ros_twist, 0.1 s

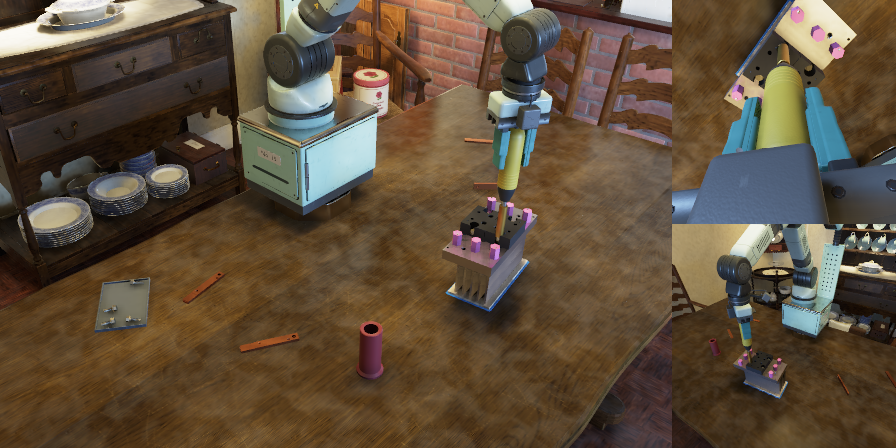R 522 -17 311, 0 0 -100, -55 -84 0, 36. Camera 1024 -1010 877, -57 61 -55, 73 68 0

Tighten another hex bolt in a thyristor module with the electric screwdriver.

twist: {linear: {x: -0.001, y: 0.000, z: -0.019}, angular: {x: 0.00, y: 0.00, z: 0.00}}
gripper: {position: 0.000}
